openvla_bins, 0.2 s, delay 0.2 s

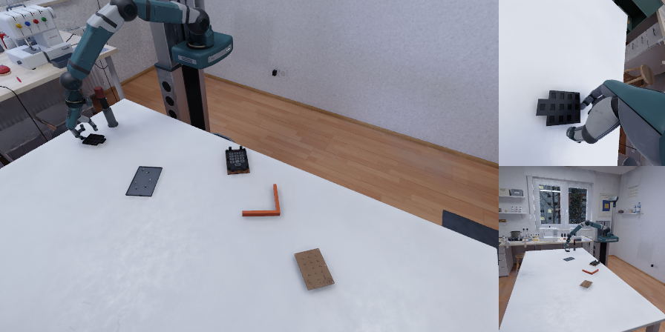R -716 -147 1188, 26 48 84, -70 69 -18, 27, tips 15 18 124, 15 76 125, 6 44 74. Base. Camera 780, 2 -70 -71

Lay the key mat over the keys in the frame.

128 128 128 128 128 128 73 128 128 128 128 128 128 128 128 128 128 128 128
